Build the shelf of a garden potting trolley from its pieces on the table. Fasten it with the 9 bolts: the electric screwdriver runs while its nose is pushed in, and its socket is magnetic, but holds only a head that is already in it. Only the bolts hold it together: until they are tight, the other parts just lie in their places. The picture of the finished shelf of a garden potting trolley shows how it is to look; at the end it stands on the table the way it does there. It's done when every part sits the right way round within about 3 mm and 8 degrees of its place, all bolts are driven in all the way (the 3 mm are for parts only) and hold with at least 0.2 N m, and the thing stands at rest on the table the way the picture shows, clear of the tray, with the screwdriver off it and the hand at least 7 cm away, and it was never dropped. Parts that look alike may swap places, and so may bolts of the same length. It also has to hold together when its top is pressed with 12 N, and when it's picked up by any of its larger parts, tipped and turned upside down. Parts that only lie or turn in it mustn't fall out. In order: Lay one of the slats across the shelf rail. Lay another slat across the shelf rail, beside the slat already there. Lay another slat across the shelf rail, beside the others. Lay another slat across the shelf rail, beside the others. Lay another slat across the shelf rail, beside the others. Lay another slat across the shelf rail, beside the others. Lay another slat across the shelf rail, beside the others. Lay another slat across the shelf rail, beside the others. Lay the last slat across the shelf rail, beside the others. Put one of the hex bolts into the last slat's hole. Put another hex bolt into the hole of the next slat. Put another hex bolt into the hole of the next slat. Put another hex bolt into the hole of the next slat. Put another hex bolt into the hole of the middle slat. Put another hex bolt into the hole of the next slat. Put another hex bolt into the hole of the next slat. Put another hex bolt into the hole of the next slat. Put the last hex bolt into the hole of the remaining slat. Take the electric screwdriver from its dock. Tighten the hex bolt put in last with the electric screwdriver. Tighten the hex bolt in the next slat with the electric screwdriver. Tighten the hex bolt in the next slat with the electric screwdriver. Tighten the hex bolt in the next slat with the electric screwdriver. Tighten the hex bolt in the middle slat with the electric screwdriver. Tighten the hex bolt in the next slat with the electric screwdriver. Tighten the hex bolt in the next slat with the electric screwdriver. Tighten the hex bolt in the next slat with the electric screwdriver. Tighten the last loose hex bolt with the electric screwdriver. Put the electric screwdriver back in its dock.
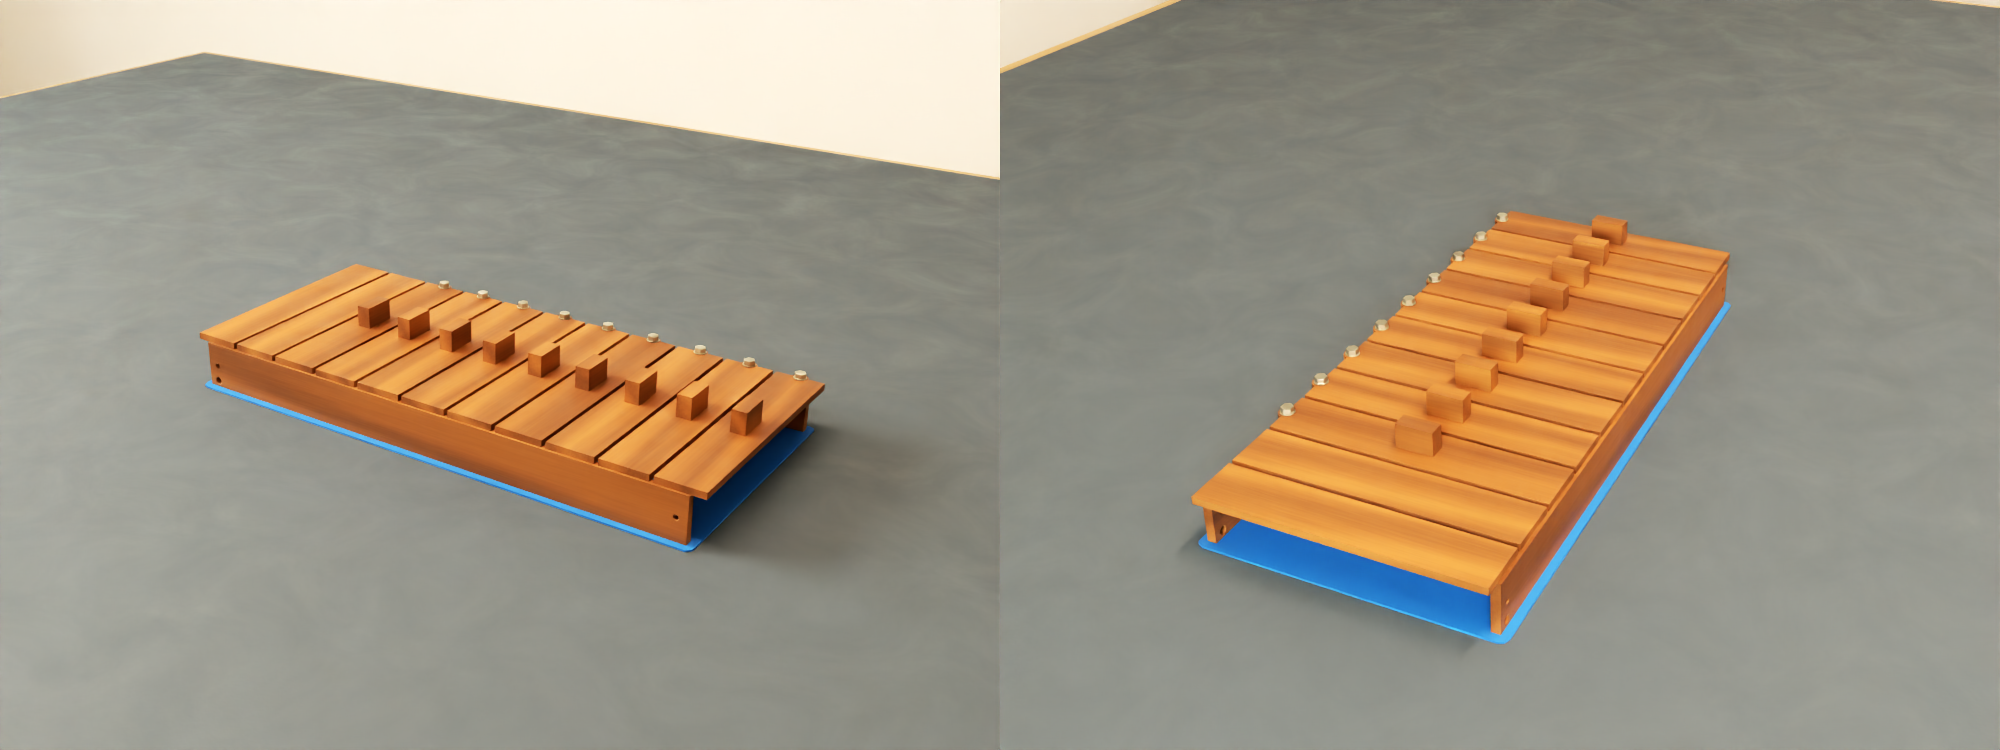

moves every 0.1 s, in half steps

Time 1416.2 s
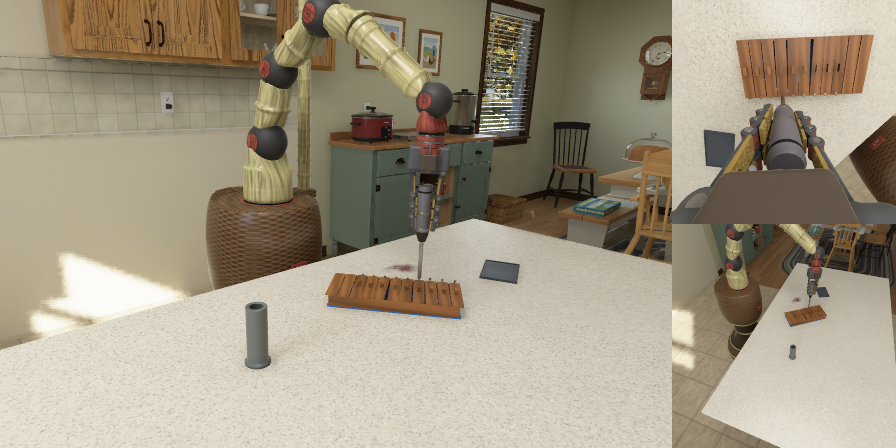C516 R557575523498600502402498518032e493453585

R496498497
hold
R496496497
hold
R496496497
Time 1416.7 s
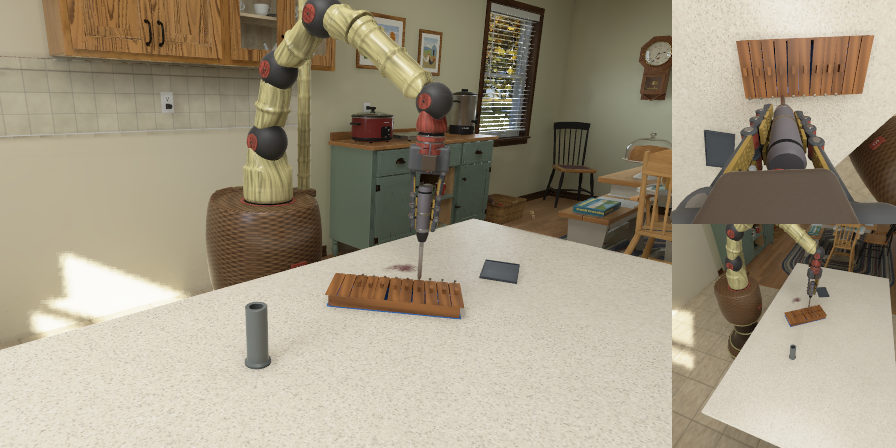C516 R557575523498600502402498518032e493453584

hold
hold
hold
R496496502
R497496504
R498496505
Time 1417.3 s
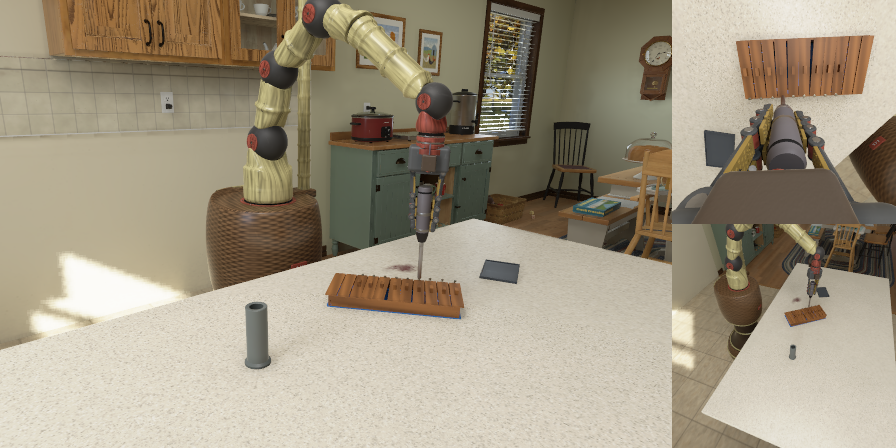C516 R557576522499600502402498518032e493453584

R498496505
hold
R498494501
R498496501
R499496498
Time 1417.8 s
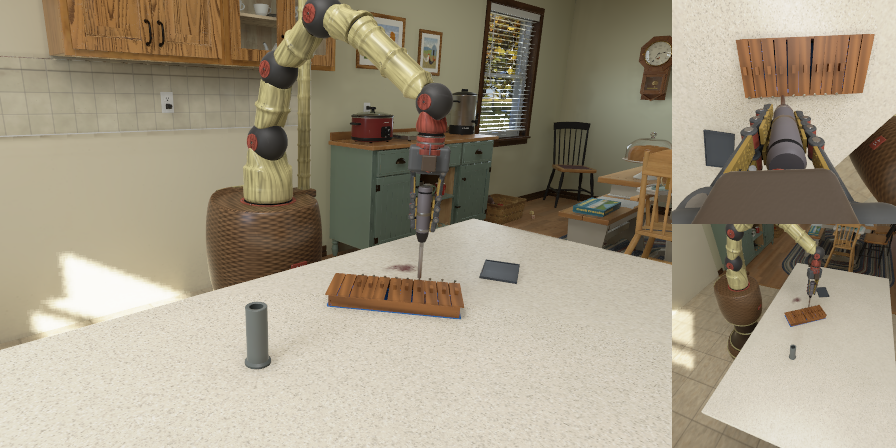C516 R557576523498600502402498518032e493453585

R496498497
hold
R494496501
R495496503
hold
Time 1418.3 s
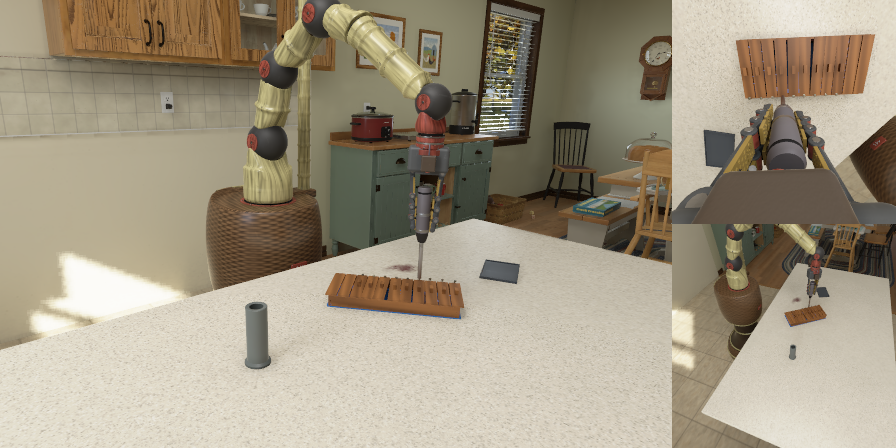C516 R557576523499600502402499518032e493453585

R497496499
hold
R498496501
hold
hold
